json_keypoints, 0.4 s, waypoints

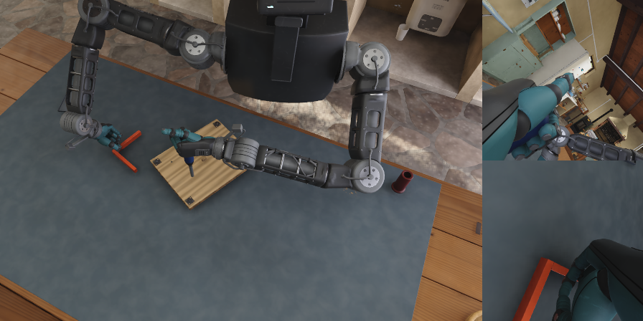R 172 -550 48, 11 66 -75, -79 -40 -47, 0, tips 18 39 106, 20 51 107, 7 44 68, -10 41 60. L 267 -292 344, -67 -74 5, -74 67 -5, 0, tips 65 -96 79, 22 -33 66, 5 -34 70, -11 -31 67. Base. Camera 896 -21 1172, -54 -6 -84, -12 99 0
{"right": {"points": [158.7, -629.0, 137.2, 180.3, -546.4, 52.3, 164.6, -554.3, 42.9], "thumb": [17.6, 38.7, 105.8], "index": [19.8, 51.2, 107.5], "middle": [6.8, 44.2, 67.7], "ring": [-10.2, 41.5, 59.7]}, "left": {"points": [347.6, -203.6, 337.6, 259.6, -285.6, 343.4, 274.4, -299.0, 344.4], "thumb": [64.6, -96.0, 79.4], "index": [22.1, -32.5, 66.2], "middle": [4.6, -33.8, 70.0], "ring": [-11.0, -30.8, 67.1]}, "base": [0.0, 0.0, 0.000]}

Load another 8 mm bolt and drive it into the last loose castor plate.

{"right": {"points": [199.1, -567.8, 134.8, 226.7, -471.3, 68.3, 208.9, -474.2, 59.6], "thumb": [18.0, 39.7, 105.4], "index": [19.6, 48.8, 105.7], "middle": [6.8, 44.3, 67.7], "ring": [-10.1, 41.5, 59.6]}, "left": {"points": [347.9, -203.7, 338.5, 259.9, -285.6, 343.7, 274.7, -299.0, 344.7], "thumb": [64.5, -96.1, 79.3], "index": [22.1, -34.9, 62.2], "middle": [4.8, -36.9, 64.1], "ring": [-11.2, -32.9, 63.4]}, "base": [0.1, 0.0, 0.000]}
